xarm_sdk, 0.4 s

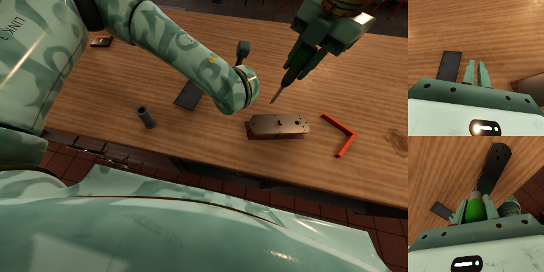R 510 -145 244, 0 1 -100, -66 -75 -1, 35. L 513 20 146, 73 9 -68, -18 -93 -32, 9. Base. Camera 170 14 486, 40 9 -91, 23 -97 0
right.set_servo_cartesian([510.0, -144.9, 244.3, -179.5, 0.2, -41.6])
right.set_gripper_position(269)
left.set_servo_cartesian([513.3, 20.1, 146.2, -154.6, -41.5, -28.6])
left.set_gripper_position(70)
base.move(0.0, 0.0, 0.0)

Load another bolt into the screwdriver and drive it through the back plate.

right.set_servo_cartesian([483.6, -228.7, 228.4, -179.8, 0.8, -19.6])
right.set_gripper_position(192)
left.set_servo_cartesian([508.7, 43.3, 175.7, -157.7, -14.1, -37.6])
left.set_gripper_position(74)
base.move(0.0, 0.2, 0.0)
